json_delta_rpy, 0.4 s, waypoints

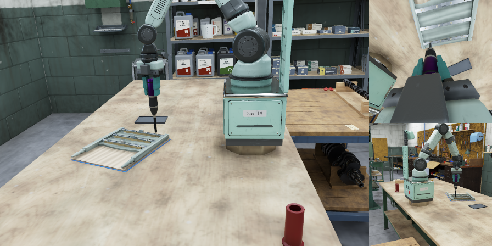R 382 -46 967, 0 0 -100, 94 -35 0, 34. Camera 81 1213 1284, 13 -93 -33, -99 -12 -5

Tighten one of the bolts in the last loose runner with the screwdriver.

{"arm": {"position": {"x": 0.1, "y": 0.2, "z": -1.1}, "grip": 0.00}}
